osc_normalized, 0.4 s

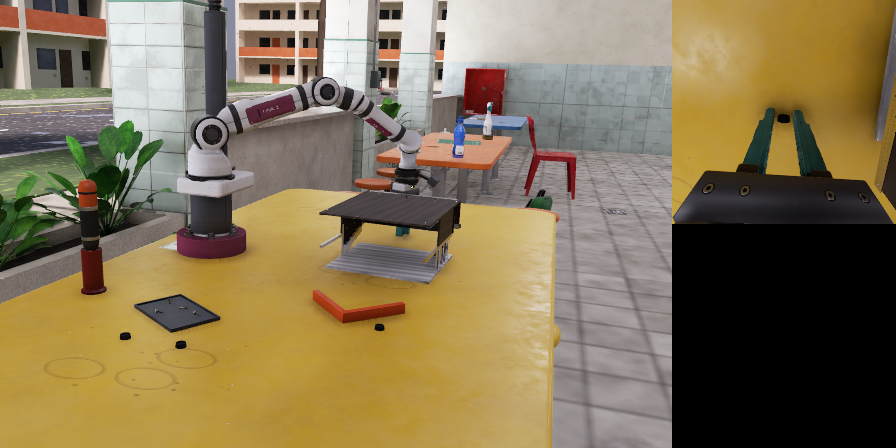R 408 334 777, -2 0 -100, -34 -94 1, 25. Camera 773 -1317 1193, -31 92 -23, 94 33 3

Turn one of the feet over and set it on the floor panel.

[0.014, -0.001, -0.011, 0.100, 0.265, 0.010, 0.36]
